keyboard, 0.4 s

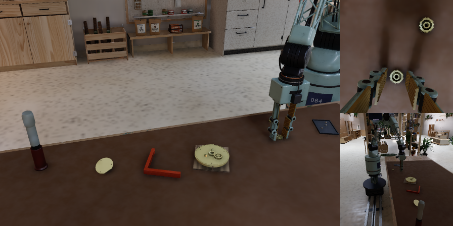R 454 711 1077, 0 100 0, 96 0 29, 44. Base. Camera 736, 0 49 87, 100 0 0

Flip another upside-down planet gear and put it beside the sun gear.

> x25
